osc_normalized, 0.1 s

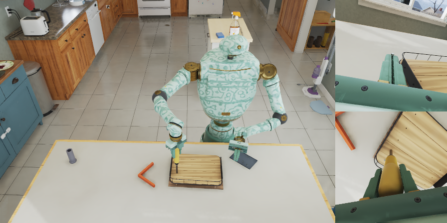R 582 -319 200, 0 1 -100, -71 70 1, 34. L 526 26 115, 96 -26 -9, -26 -97 1, 2. Base. Camera 1642 -248 1305, -79 -8 -60, -7 100 -4

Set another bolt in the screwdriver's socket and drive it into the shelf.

[0.000, 0.000, 0.000, 0.000, 0.000, 0.000, 1.00, 0.005, 0.000, 0.004, 0.000, 0.000, 0.000, 0.95, 0.000, 0.000, 0.000]
